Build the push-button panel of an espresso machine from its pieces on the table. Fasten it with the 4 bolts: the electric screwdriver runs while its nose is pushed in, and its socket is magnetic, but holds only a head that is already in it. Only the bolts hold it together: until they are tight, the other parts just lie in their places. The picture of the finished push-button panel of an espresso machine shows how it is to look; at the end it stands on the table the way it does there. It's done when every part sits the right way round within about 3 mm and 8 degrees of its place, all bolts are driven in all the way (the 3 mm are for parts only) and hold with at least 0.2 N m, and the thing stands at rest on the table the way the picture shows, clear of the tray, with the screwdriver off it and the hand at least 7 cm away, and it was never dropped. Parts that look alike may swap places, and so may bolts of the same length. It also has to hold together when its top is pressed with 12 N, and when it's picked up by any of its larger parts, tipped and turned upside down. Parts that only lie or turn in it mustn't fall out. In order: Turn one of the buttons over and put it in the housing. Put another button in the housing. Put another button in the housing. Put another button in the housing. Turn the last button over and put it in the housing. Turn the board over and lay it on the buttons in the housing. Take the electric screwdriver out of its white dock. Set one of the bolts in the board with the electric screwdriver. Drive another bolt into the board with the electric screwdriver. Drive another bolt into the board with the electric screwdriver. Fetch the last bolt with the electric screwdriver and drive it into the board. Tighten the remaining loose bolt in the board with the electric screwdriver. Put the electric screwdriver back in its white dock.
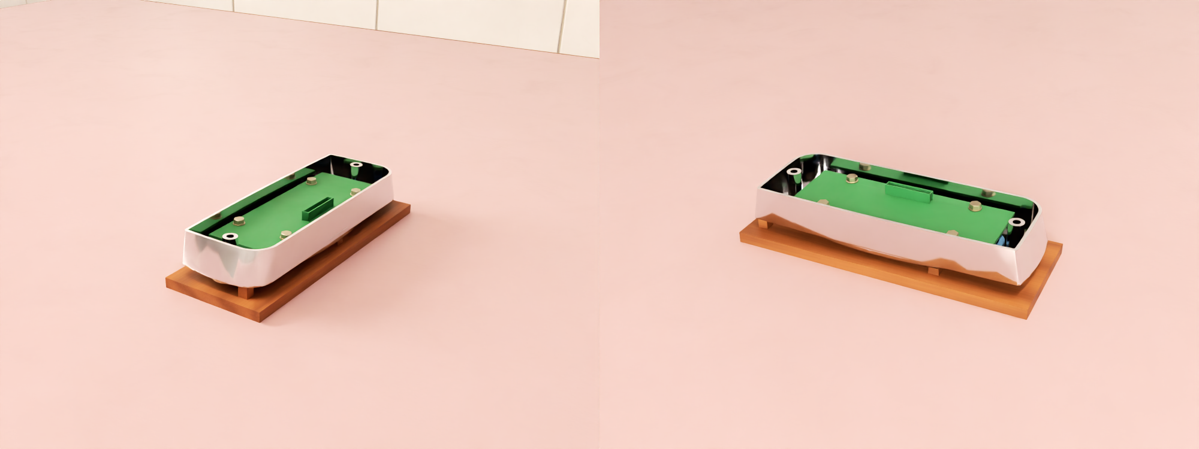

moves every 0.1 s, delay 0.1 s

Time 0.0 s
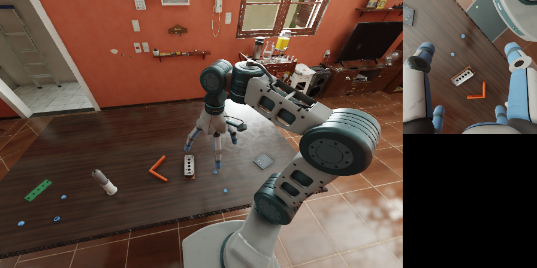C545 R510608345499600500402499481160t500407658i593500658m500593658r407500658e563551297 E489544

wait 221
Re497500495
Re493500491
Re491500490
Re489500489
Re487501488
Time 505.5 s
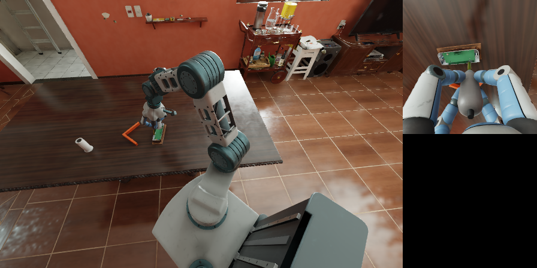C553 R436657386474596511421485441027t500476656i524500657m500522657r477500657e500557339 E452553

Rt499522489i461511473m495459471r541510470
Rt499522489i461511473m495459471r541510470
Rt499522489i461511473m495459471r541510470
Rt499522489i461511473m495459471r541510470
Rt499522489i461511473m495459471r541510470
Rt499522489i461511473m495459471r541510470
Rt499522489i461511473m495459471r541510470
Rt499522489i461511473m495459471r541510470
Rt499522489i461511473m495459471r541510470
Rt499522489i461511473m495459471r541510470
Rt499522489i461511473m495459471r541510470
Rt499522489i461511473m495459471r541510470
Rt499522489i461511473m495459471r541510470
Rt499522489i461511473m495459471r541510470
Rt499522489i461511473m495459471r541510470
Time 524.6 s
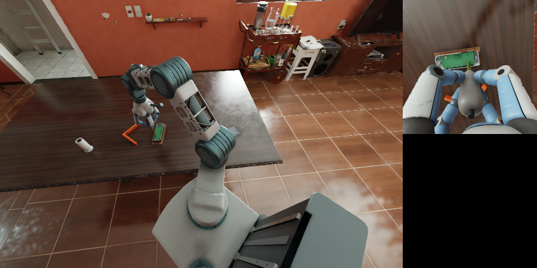C553 R427660390500600498419499441027t500476656i524500657m500522657r477500656e478565350 E452553

R500499500t499522488i460510472m495459470r540510471
Rt499522489i460510472m495459471r540510471
Rt499522489i460510472m495460471r540510471
Rt499522489i460510472m495460471r540510471
Rt499522489i460510472m495460471r540510471
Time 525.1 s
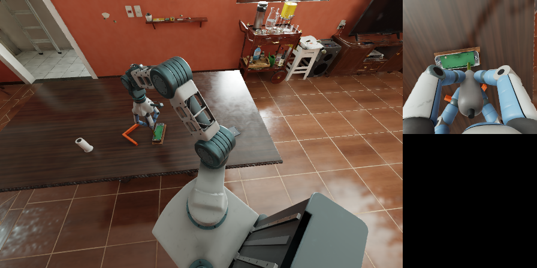C553 R427660390500600498419499441027t500476656i524500657m500522657r477500656e478565350 E452553

Rt499522489i460510472m495459471r540510471
Rt499522489i460510472m495459471r540510471
Rt499522489i460510472m495459471r540510471
Rt499522489i460510472m495460471r540510471
Rt499522489i460510472m495460471r540510471
Rt499522489i460510472m495459471r540510471
Rt499522489i460510472m495459471r540510471
Rt499522489i460510472m495459471r540510471
Rt499522489i460510472m495460471r540510471
Rt499522489i460510472m495460471r540510471
Rt499522489i460510472m495459471r540510471
Rt499522489i460510472m495459471r540510471
Rt499522489i460510472m495459471r540510471
Rt499522489i460510472m495460471r540510471
Rt499522489i460510472m495460471r540510471
Rt499522489i460510472m495459471r540510471
Rt499522489i460510472m495459471r540510471
Rt499522489i460510472m495459471r540510471
Rt499522489i460510472m495460471r540510471
Rt499522489i460510472m495460471r540510471
Rt499522489i460510472m495459471r540510471
Rt499522489i460510472m495459471r540510471
Rt499522489i460510472m495459471r540510471
Rt499522489i460510472m495460471r540510471
Rt499522489i460510472m495460471r540510471
Rt499522489i460510472m495459471r540510471
Rt499522489i460510472m495459471r540510472
Rt499522489i460510472m495460471r540510471
Rt499522489i460510472m495460471r540510471
Rt499522489i460510472m495459471r540510471
Rt499522489i460510472m495459471r540510471
Rt499522489i460510472m495460471r540510471
Rt499522489i460510472m495460471r540510471
Rt499522489i460510472m495460471r540510472
Rt499522489i460510472m495459471r540510472
Rt499522489i460510472m495459471r540510471
Rt499522489i460510472m495459471r541510471
Rt499522489i460510472m495460471r540510471
Rt499522489i460510472m495460471r540510472
Rt499522489i460510472m495459471r540510472
Rt499522489i460510472m495459471r540510471
R501500499t499522489i460510472m495459471r541510471
R501501499t499522489i460510472m495460471r540510471
R501502500t499522489i460510472m495460471r540510472
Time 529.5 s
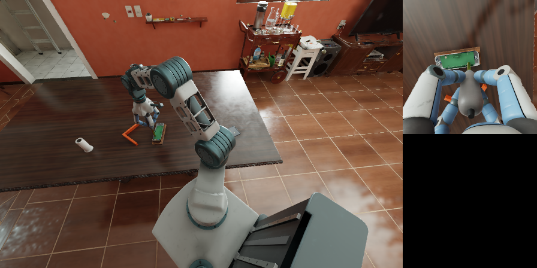C553 R428660390500600498419499441027t500476656i524500657m500522657r477500656e479565350 E452553

R500503500t499522489i460510472m495460472r539510473
R500504500t499522489i460510472m495460472r540510473
R501504499t499522489i460510472m495460472r540510472
R501504499t499522489i460510472m495460471r540510472
R501505500t499522489i460510472m495460472r539510473
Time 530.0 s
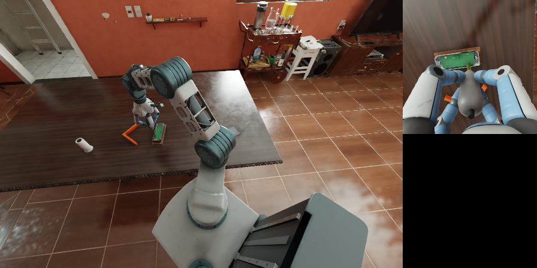C553 R428660390500600498419499441027t500476656i524500657m500522657r477500656e478565350 E452553

R500505500t499522489i460510472m495460472r539510473
R500505500t499522489i460510472m495460472r540510473
R500505499t499522489i460510472m495460472r540510472
Rt499522489i460510472m495460472r540510472
R500505500t499522489i460510472m495460472r539510473
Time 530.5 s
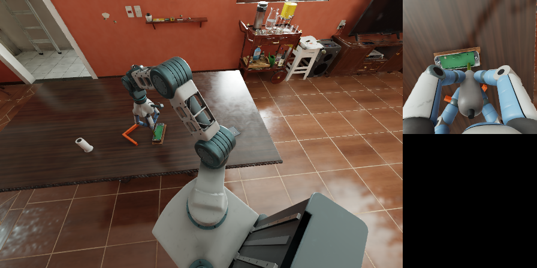C553 R427661390500600498419499441027t500476656i524500657m500522657r477500656e478565350 E452553

R500505500t499522489i460510472m495460472r539510473
Rt499522489i460510472m495460472r540510472
R501505499t499522489i460510472m495460472r540510472
Rt499522489i460510472m495460472r540510472
R501505500t499522489i460510472m495460472r539510473
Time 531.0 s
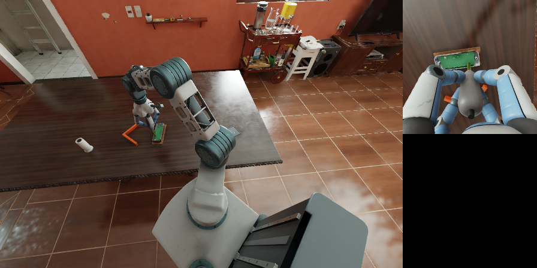C553 R427661390500600498419499441027t500476656i524500657m500522657r477500656e478566351 E452553

Rt499522489i460510472m495460472r539510473
R500505500t499522489i460510472m495460472r540510473
Rt499522489i460510472m495460472r540510472
Rt499522489i460510472m495460472r540510472
Rt499522489i460510472m495460472r540510473
